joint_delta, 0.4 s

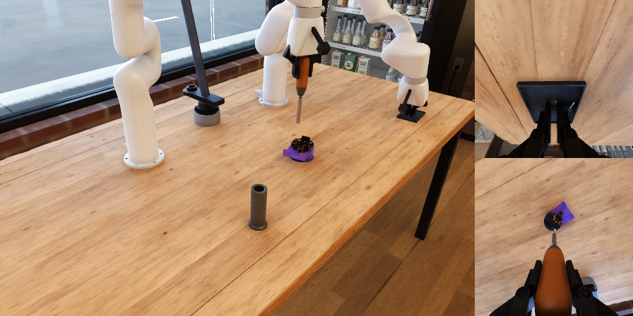R joints 31 3 19 105 -1 72 73, 380 46 282, 1 0 -100, -38 -92 0, 34. L joints -13 29 -10 117 -30 32 -83, 544 581 32, -2 36 -93, -100 -6 0, 8. Camera 1011 -902 645, -59 62 -51, 73 69 0

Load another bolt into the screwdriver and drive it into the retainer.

R500500500499500501500466 L501500499502499498502495
